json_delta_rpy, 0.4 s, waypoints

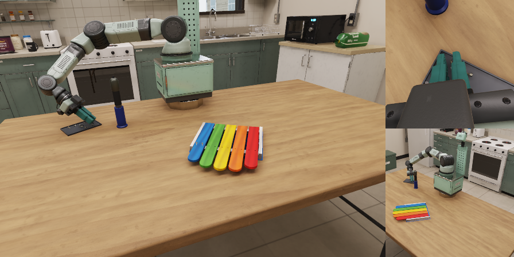R 109 -470 33, 35 64 -68, 88 -47 0, 11. Camera 1168 -337 431, -86 28 -43, 32 95 -4

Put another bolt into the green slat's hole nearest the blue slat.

{"arm": {"position": {"x": -0.4, "y": -1.5, "z": -7.6}, "rotation": {"roll": 7.0, "pitch": -3.6, "yaw": 0.5}}}
